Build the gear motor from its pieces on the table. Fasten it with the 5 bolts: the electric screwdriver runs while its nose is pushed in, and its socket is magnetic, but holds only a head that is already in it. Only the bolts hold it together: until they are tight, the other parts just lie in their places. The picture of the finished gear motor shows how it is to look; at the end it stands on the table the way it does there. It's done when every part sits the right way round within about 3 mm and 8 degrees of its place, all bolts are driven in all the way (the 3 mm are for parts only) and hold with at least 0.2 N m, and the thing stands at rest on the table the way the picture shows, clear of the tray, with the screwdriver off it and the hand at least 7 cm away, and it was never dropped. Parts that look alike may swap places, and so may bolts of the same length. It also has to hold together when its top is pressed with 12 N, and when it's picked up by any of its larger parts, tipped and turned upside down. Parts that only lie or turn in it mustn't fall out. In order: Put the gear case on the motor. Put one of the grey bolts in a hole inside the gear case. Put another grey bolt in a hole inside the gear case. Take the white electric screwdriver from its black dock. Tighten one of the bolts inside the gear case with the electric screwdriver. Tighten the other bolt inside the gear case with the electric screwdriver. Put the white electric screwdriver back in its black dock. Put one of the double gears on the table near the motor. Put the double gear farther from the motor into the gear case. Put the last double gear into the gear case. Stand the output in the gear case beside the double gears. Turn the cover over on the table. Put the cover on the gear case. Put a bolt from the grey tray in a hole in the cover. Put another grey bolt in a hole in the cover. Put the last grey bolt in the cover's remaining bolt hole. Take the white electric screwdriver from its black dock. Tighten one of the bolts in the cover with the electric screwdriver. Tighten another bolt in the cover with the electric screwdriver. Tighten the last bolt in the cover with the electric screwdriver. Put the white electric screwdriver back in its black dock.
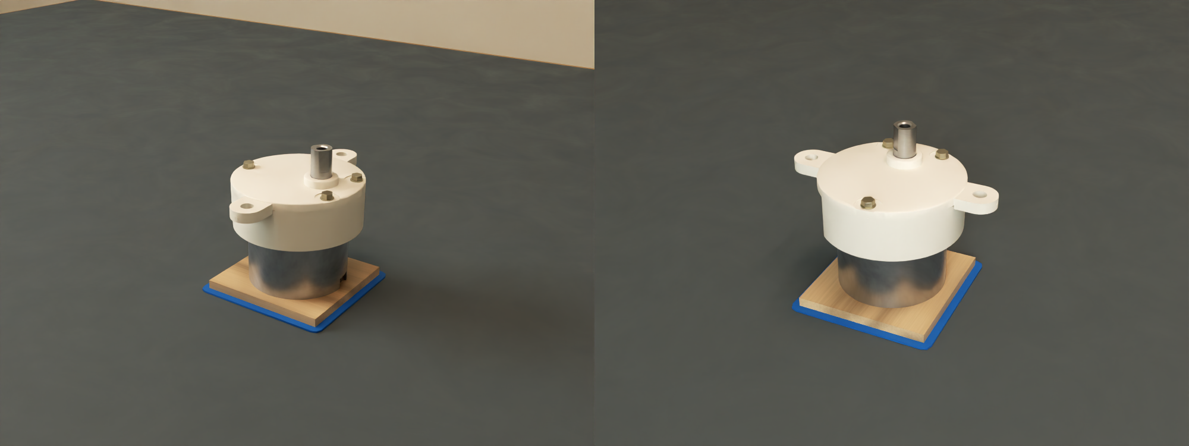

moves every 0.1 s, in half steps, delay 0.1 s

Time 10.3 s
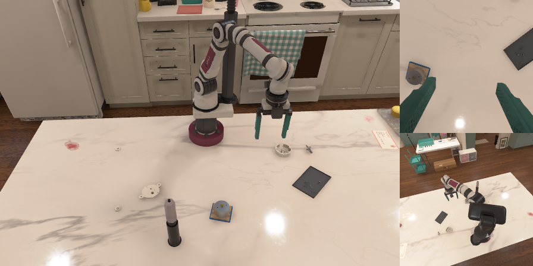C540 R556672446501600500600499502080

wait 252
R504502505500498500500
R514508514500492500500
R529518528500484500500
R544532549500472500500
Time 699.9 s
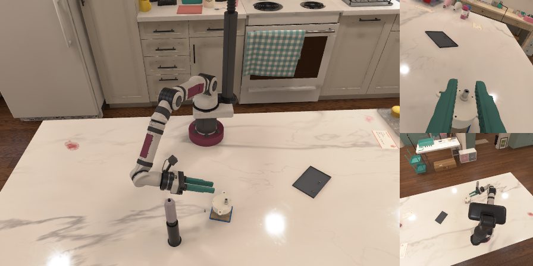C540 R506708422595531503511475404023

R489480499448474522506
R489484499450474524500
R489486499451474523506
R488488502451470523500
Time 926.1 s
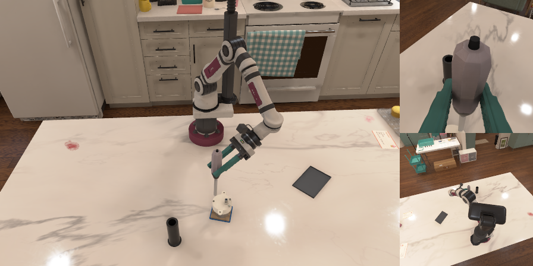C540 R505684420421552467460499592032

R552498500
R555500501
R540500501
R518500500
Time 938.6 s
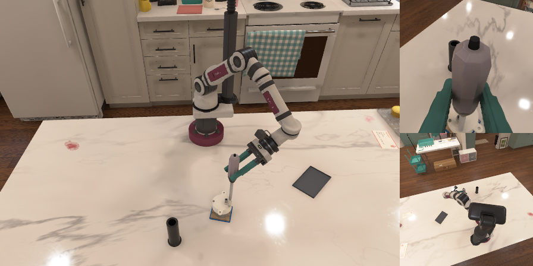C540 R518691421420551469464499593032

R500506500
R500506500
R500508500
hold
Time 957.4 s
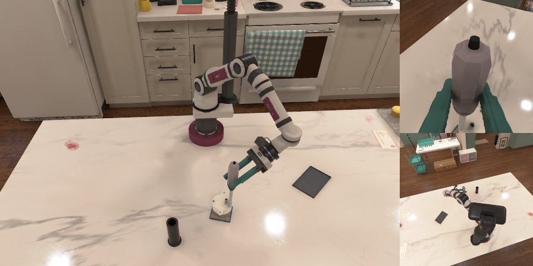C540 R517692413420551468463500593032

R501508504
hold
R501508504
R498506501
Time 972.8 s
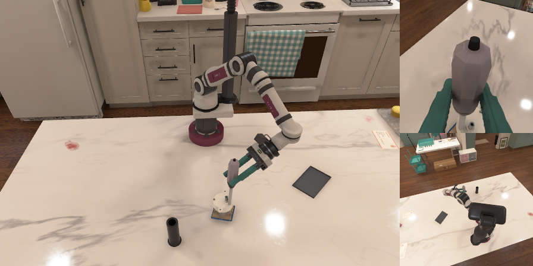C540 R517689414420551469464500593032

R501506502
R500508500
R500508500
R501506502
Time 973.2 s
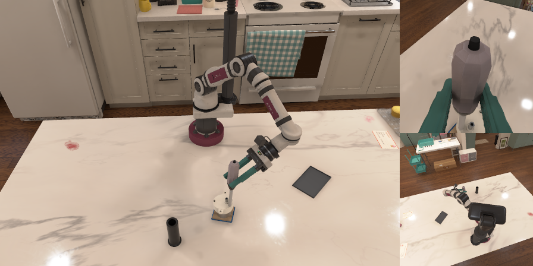C540 R517691413420551468463500593032

R500504503
hold
R498500501
hold
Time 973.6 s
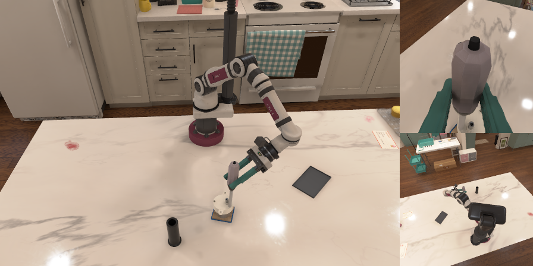C540 R517692413420552468463501593032

hold
hold
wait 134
R502500499
hold
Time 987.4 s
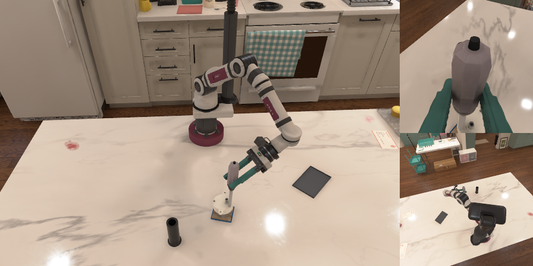C540 R517692414420551469463500593032

R503500500
hold
R503500500
R502500499
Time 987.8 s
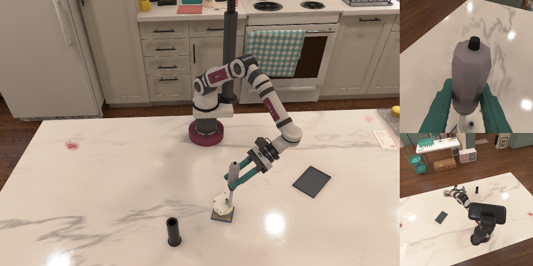C540 R518692413420551469463500593032

R503502497
hold
hold
hold
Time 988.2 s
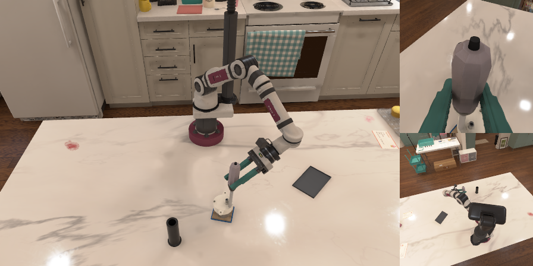C540 R518692413419551469464499593032

hold
hold
hold
hold
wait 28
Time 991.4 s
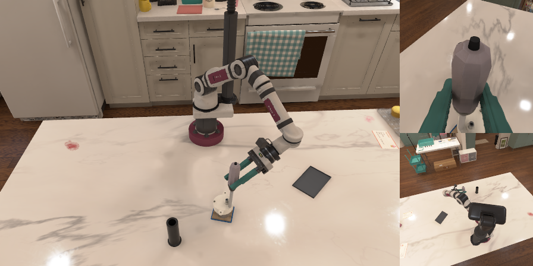C540 R518692413419551469464499593032

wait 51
R502500499
R504500499
hold
hold
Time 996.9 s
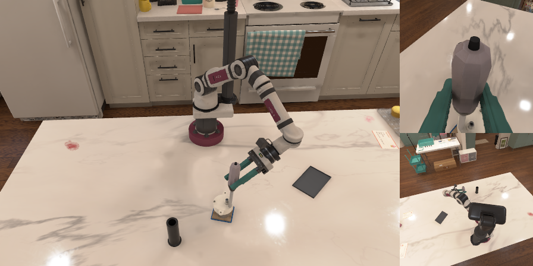C540 R518692413419550469464499593032

R504500499
hold
hold
hold
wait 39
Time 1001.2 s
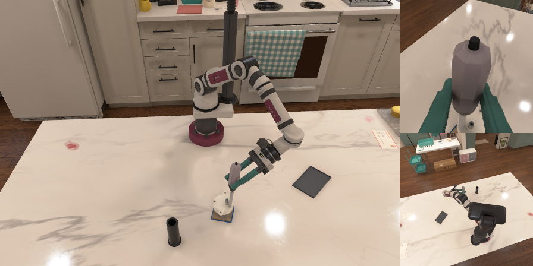C540 R518692413419550469464498593032

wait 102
R502500499
R502502499
R503502497
R503504497
hold
hold
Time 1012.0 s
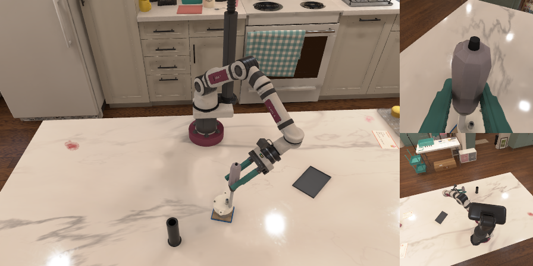C540 R518693413419550470464498593032

R502502499
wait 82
R500500500
R496500501498500494500
R494500502
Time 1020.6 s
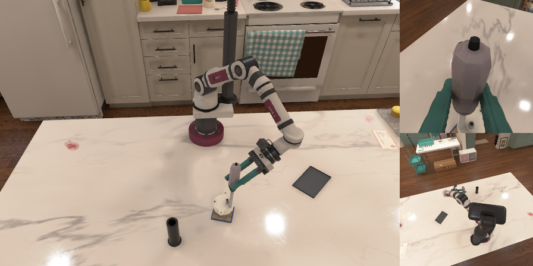C540 R518693413419551469464499593032

R494500502498500494500
R493498504498500494500
R493498504499500493500
R493496504
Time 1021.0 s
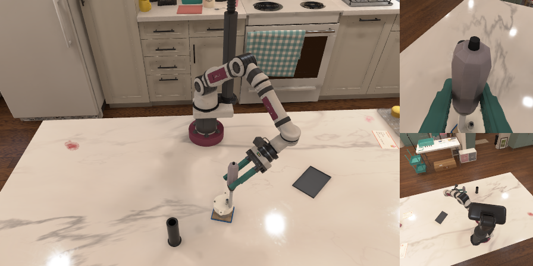C540 R517693413422553468463501593032

R493496501500502497500
hold
R497496500500500500500
R498496501
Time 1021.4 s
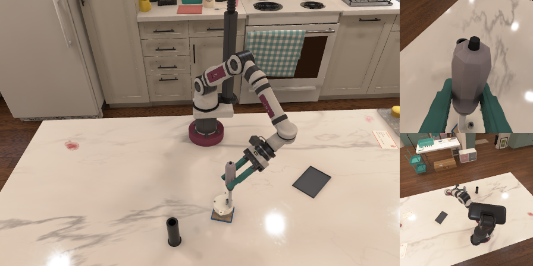C540 R516693414423556469464503593032

hold
hold
hold
hold
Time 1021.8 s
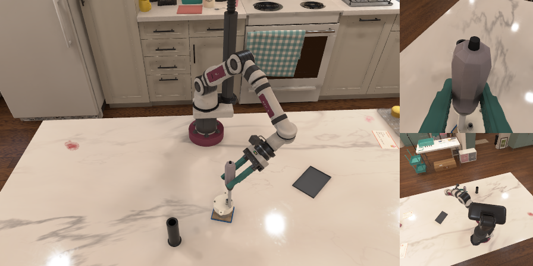C540 R515692414423556468464503593032

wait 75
R500490500
R500470500
R500462500
R500476500
hold
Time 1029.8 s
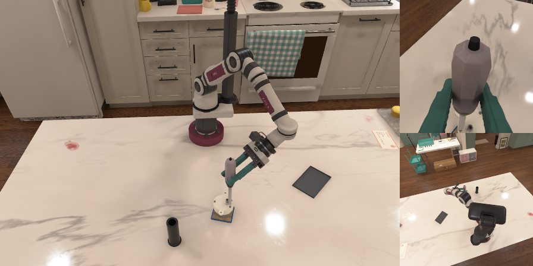C540 R515688414424556468464503593032

hold
hold
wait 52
R500494500
R500486500
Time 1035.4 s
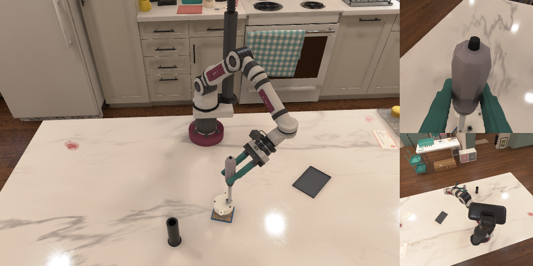C540 R515687414423556468464503593032

R492476496500498500500
R474464488500496500500
R458458478501492502500
R443456469500488503500
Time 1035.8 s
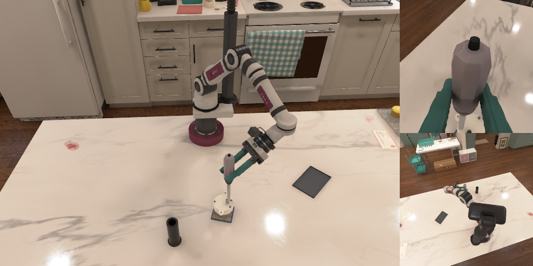C540 R513683413424556467462503593032

R434460464498484504500
R424466462498482504500
R421472462500482503500
R420472460500480503500
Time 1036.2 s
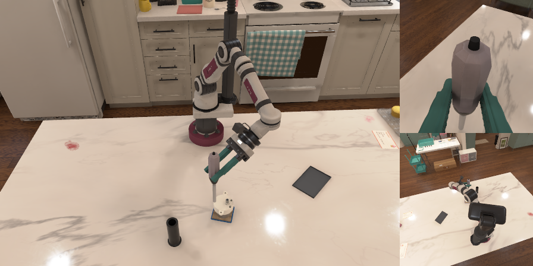C540 R500675406427555460453502588032

R417474460500478503500
R416480458500478503500
R419492459500478503500
R428502461498480504500
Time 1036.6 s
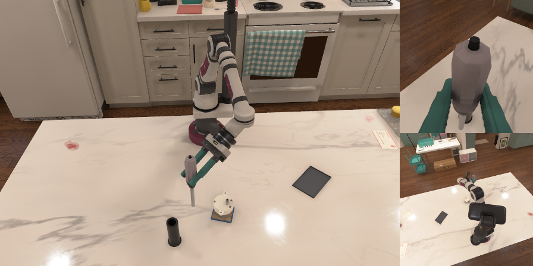C540 R483671397432554450441501581032

R440514469498484504500
R455526475500488503500
R470530483501490502500
R486526493
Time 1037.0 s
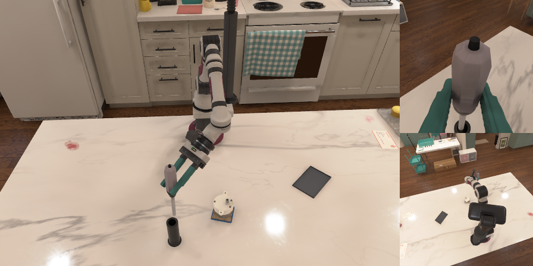C540 R470673390437552442432500574032

R494518499
R500508500
hold
hold
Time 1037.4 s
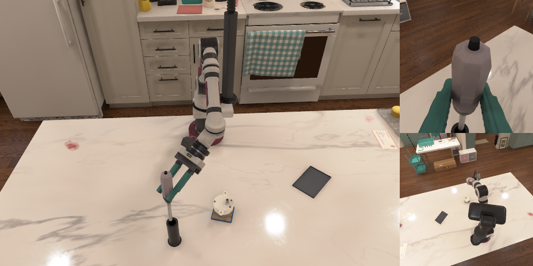C540 R468677389439552441430500572032

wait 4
R500500500
R500504500
R500514500
R501540502
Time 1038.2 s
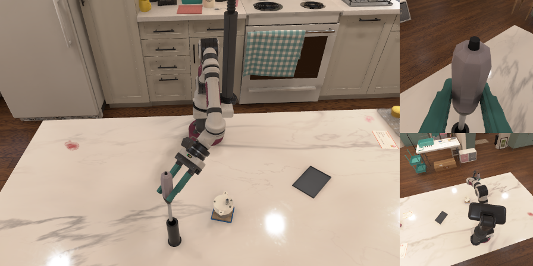C540 R468678389439552441430500572032

R500566503
R500582500
R499588498
R499580498
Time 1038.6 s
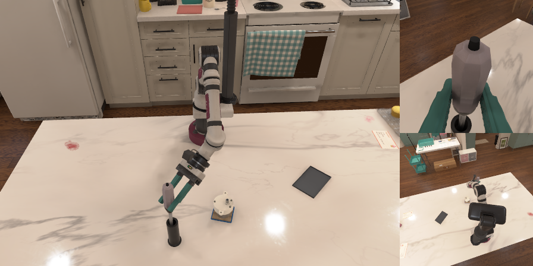C540 R468692389438552441431500572032

R499570498
R498554501
R500538503
R501520504
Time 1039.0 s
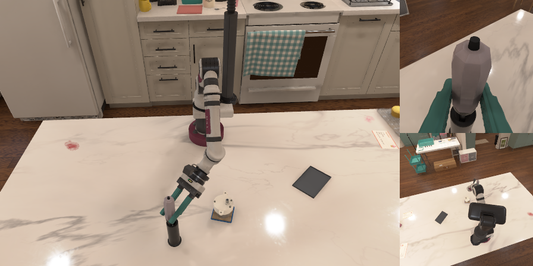C540 R468705389439552441430500572032

R503514503
R503516503
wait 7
R503514503
R503512503
R504506502
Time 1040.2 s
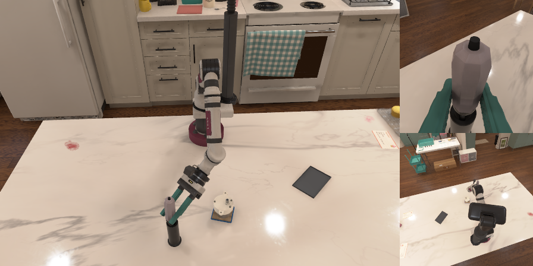C540 R468705389438551440431500572032

R504498502
R505494503
R503488500
R506492501
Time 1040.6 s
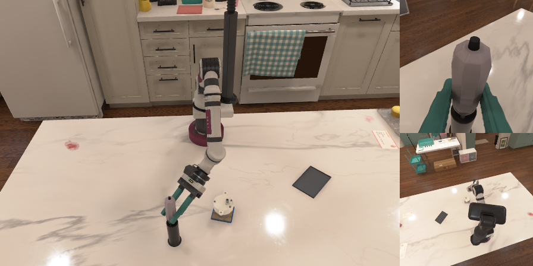C540 R468705389439552441430500572032

R506498501
R506504501
R504508499
R504508499
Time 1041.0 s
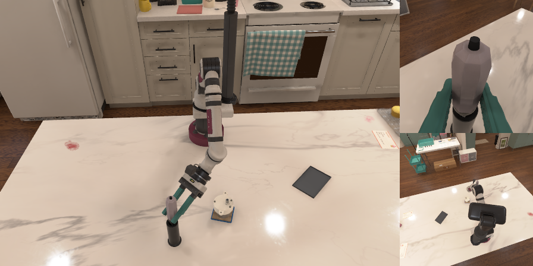C540 R469705389439552441430500572032

R503512500
R501514502499500498500
R501516502
hold
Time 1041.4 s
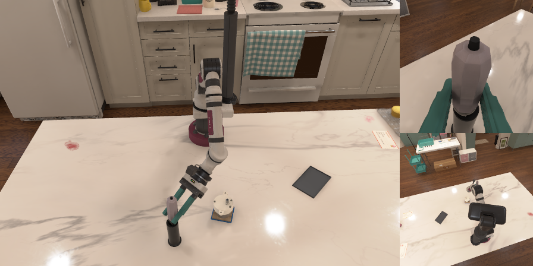C540 R470705389438551440431500572032

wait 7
R501516502
R501512502
R503508503
R503502503
R503498503
R500496503
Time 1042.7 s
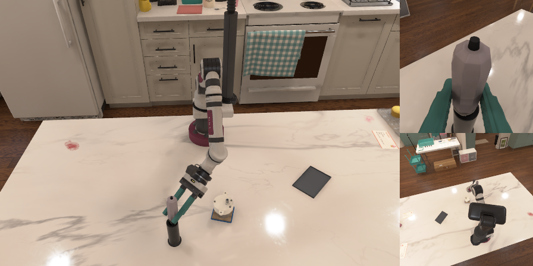C540 R470705389439552440430500572032

hold
R496500501
R497504500
R498510501
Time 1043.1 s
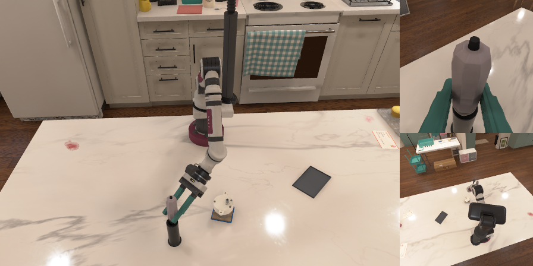C540 R469705390439552441431500572032

R500512500
R500514500
R500516500
hold
hold
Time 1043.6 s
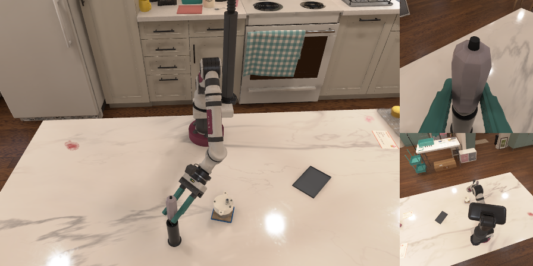C540 R469705390439552441431500572032

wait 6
R500512500
R497508500
R497504500
R497498500
R496496498
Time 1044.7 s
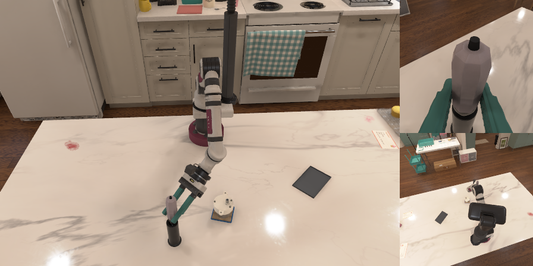C540 R469705390439552441430501572032

R496494498
R497500497
R499506498
R500510500
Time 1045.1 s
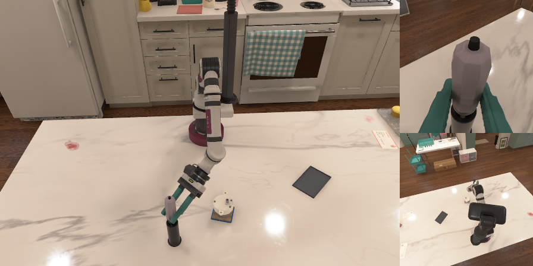C540 R468705389439552441431500572032

R501510502
R502508499
R502504499
hold
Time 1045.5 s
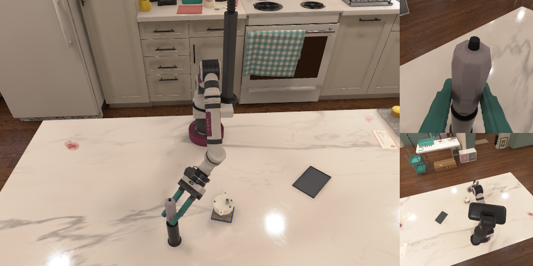C540 R468707389439552441431500572032

hold
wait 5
R502502499500500500524
hold
hold
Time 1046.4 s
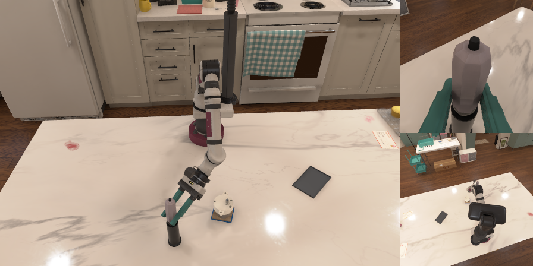C540 R468707389439552441431500572037

hold
R501500504
R518496519
R538492536
